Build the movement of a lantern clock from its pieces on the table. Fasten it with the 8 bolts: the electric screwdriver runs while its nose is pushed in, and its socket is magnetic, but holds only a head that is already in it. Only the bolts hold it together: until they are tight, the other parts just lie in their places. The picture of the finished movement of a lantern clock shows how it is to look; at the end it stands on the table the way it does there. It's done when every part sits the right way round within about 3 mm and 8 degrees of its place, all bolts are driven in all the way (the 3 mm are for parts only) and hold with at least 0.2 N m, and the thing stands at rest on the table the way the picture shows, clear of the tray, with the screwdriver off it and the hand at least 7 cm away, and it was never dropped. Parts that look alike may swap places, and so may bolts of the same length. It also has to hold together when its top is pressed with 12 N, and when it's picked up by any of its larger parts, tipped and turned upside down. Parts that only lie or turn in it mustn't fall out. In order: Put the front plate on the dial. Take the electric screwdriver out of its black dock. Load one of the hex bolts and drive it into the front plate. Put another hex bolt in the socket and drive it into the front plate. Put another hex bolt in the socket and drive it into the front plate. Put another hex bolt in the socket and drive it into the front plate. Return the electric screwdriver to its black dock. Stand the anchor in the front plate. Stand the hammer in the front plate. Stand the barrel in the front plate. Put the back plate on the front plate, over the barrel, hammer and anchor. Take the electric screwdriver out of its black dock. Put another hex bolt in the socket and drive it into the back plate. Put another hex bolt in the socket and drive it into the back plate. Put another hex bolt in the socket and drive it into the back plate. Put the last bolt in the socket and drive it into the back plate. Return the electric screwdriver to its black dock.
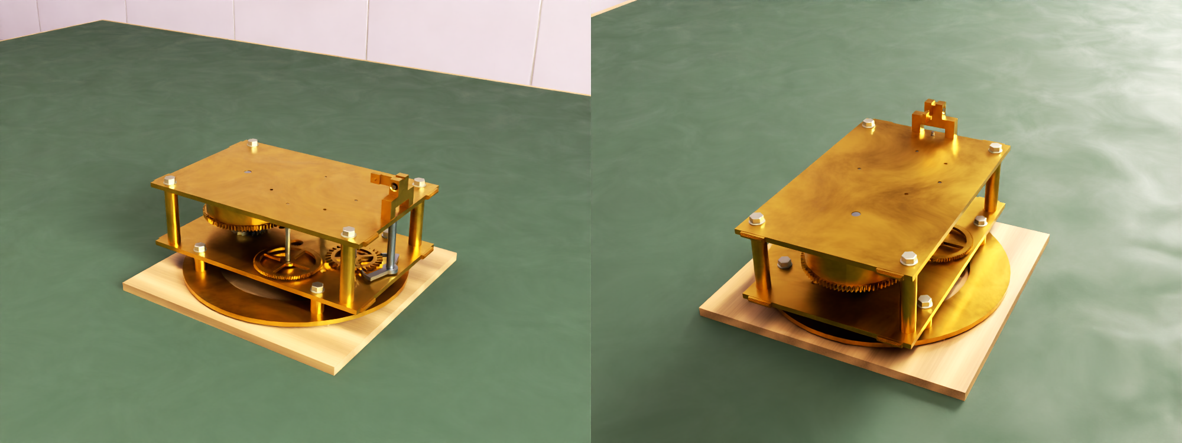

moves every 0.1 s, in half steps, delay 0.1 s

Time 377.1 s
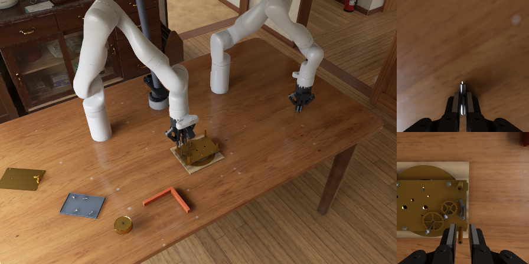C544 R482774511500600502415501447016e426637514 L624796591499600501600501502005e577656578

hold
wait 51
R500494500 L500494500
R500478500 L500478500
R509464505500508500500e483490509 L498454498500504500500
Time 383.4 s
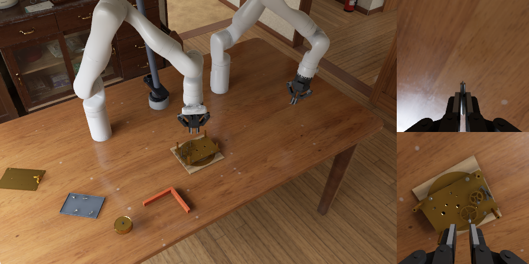C544 R498762519500600503400500501016e434637524 L612779584480598497581515443005e573646589

R546486519498548500500 L457494468477562518500
R546486521500548500500 L457494470477560518500
R548486523500548500500 L459494472473558519500
R546488523500548502500 L459494472470556517500
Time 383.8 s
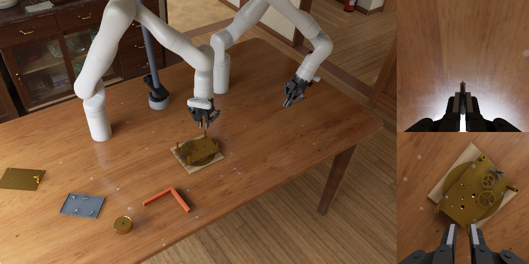C544 R509759523500600502407500536016e440639529 L602777578465594494545511411005e579647593

R546488523500548502500 L459494474470554517500
R546484521500548500500 L457492474468552515500
R546486523500548500500 L459492474466552516500
R548486521500550500500 L459492474464550514500
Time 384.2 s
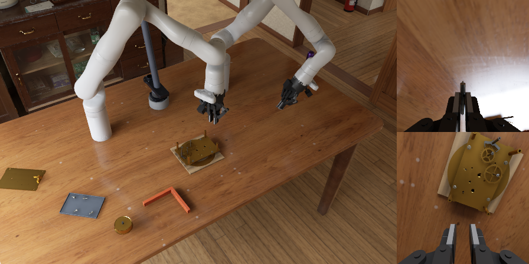C544 R519756528500600502425499566016e447642534 L594776573452587490506492401005e585649596

R550486522500550500500 L457494474462550514500
R550486522500548500500e537524518 L459494474460548514500
R548486523500548500500 L459494474458546515500
R543490517500546502500 L459494474457544513500
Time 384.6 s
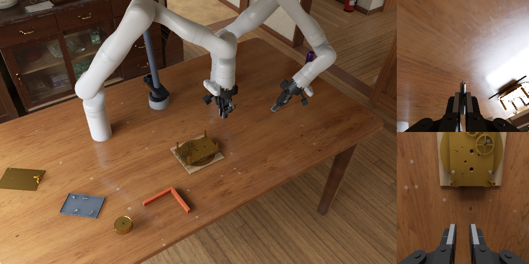C544 R530753532501600502454499589016e455647539 L585775568439578487472464411005e592653599

R535492517500538500500 L459494474456542513500
R526492512500528500500 L457494474454542513500
L461492474451540512500
L461492472449538512500
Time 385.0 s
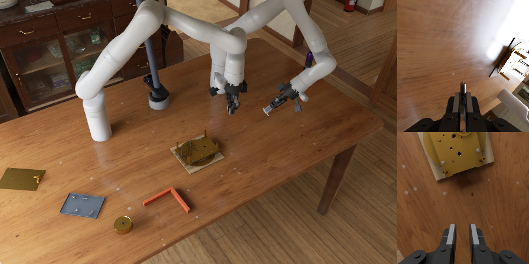C544 R537751535501600502478499598016e459651542 L577773563428568484453435440005e599658602

R500502498500500500500 L459492474449536512500
L460494476447534510500
R500500500 L461492474445532511500
L459492474445532511500
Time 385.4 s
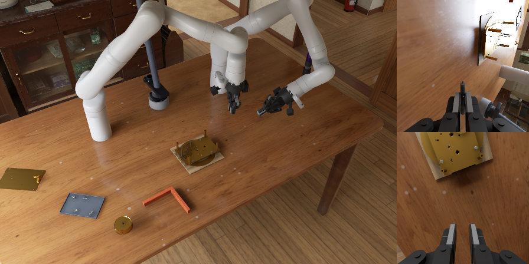C544 R537751535501600502478499598016e460651542 L569772557419555481447417483005e607665605

L459490474443530511500
L459492472443526511500
L461492474443524511500
L459492474441522509500e533552505
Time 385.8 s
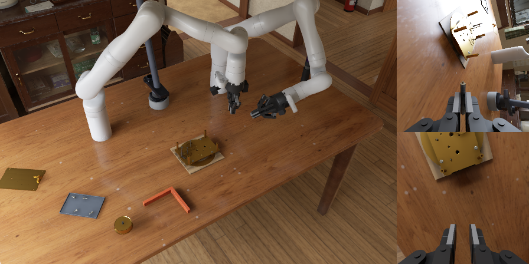C544 R537751535501600502478499598016e459651542 L561771551411541480455416529005e615675607

L461490474439520510500
L459492474439518510500
L459492472439516510500
L459492472437514510500
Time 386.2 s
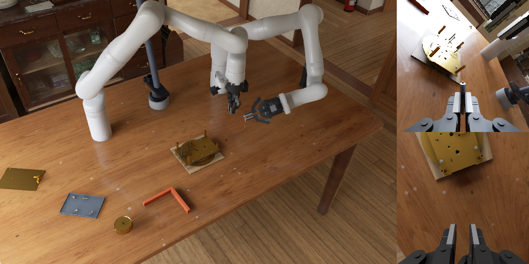C544 R537751535501600502478499598016e459651542 L552769545406525479467436569005e622687608

L461492474436510508500
L462492476436508508500
L461490474437506510500
L466492475441504509500
